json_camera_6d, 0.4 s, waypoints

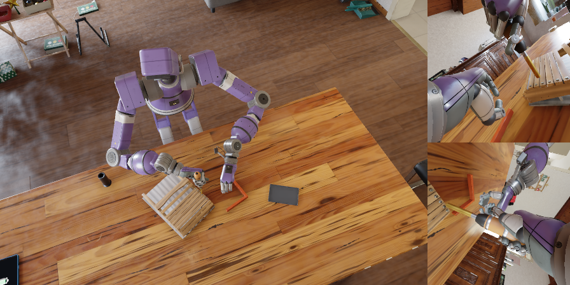R -44 217 1544, 48 86 -16, 86 -43 27, 0, tips 66 96 78, 21 32 75, 5 28 62, -11 27 53. L 54 235 1663, -1 85 52, 19 -51 84, 2, tips 18 -34 106, 18 -60 107, 7 -43 74, -10 -40 66. Base. Camera 2397, -7 -53 -84
{"right": {"position": [-0.044, 0.217, 1.544], "rotation": [-0.163, 0.268, 0.950, 0.863, -0.428, 0.269], "gripper": 0.000, "thumb": [0.066, 0.096, 0.078], "index": [0.021, 0.032, 0.075], "middle": [0.005, 0.028, 0.062], "ring": [-0.011, 0.027, 0.053]}, "left": {"position": [0.054, 0.235, 1.663], "rotation": [-0.981, -0.111, 0.156, 0.191, -0.507, 0.840], "gripper": 0.002, "thumb": [0.018, -0.034, 0.106], "index": [0.018, -0.060, 0.107], "middle": [0.007, -0.043, 0.074], "ring": [-0.010, -0.040, 0.066]}, "base": [0.000, 0.000, 0.000]}

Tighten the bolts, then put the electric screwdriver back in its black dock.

{"right": {"position": [-0.035, 0.227, 1.544], "rotation": [-0.161, 0.255, 0.954, 0.864, -0.430, 0.261], "gripper": 0.000, "thumb": [0.063, 0.096, 0.080], "index": [0.022, 0.032, 0.070], "middle": [0.006, 0.030, 0.059], "ring": [-0.011, 0.030, 0.050]}, "left": {"position": [0.054, 0.234, 1.663], "rotation": [-0.981, -0.111, 0.157, 0.192, -0.507, 0.840], "gripper": 0.003, "thumb": [0.018, -0.034, 0.106], "index": [0.018, -0.060, 0.107], "middle": [0.006, -0.043, 0.074], "ring": [-0.010, -0.040, 0.065]}, "base": [0.000, 0.000, 0.000]}
